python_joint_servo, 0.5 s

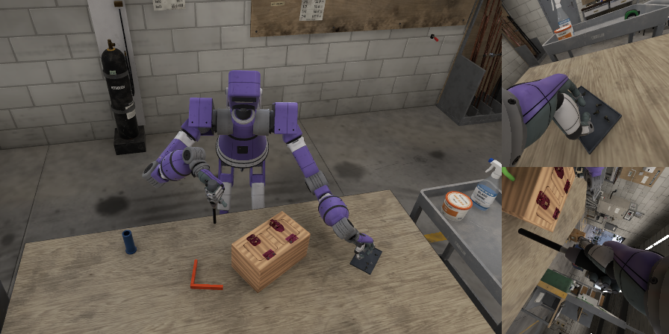R joints 76 39 -28 128 41 -71 -52, 570 -118 378, 93 -16 -33, 15 99 -7, 0, tips 65 96 78, 21 30 73, 6 27 61, -11 24 59. L joints 60 30 -3 63 -14 -96 111, 523 540 34, 23 16 -96, 53 -85 -1, 7, tips 17 -31 107, 18 -62 108, 7 -43 74, -10 -40 66. Torso joints 417. Base. Camera 1537 -10 1386, -76 3 -64, 1 100 3
right.servo_j([1.324, 0.675, -0.497, 2.242, 0.715, -1.241, -0.901])
right.gripper.move(0.000)
right.move_thumb(0.065, 0.096, 0.078)
right.move_index(0.021, 0.030, 0.073)
right.move_middle(0.006, 0.027, 0.061)
right.move_ring(-0.011, 0.024, 0.059)
left.servo_j([1.043, 0.517, -0.045, 1.096, -0.249, -1.675, 1.946])
left.gripper.move(0.007)
left.move_thumb(0.017, -0.031, 0.107)
left.move_index(0.018, -0.062, 0.108)
left.move_middle(0.007, -0.043, 0.074)
left.move_ring(-0.010, -0.040, 0.066)
torso.move(0.417)
base.move(0.000, 0.000, 0.000)

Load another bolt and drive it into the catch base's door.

right.servo_j([1.328, 0.674, -0.496, 2.241, 0.720, -1.246, -0.898])
right.move_thumb(0.065, 0.095, 0.080)
right.move_index(0.021, 0.029, 0.069)
right.move_middle(0.005, 0.029, 0.059)
right.move_ring(-0.011, 0.027, 0.055)
left.servo_j([1.095, 0.505, -0.065, 0.928, -0.257, -1.537, 1.951])
left.move_thumb(0.017, -0.030, 0.107)
left.move_middle(0.006, -0.044, 0.073)
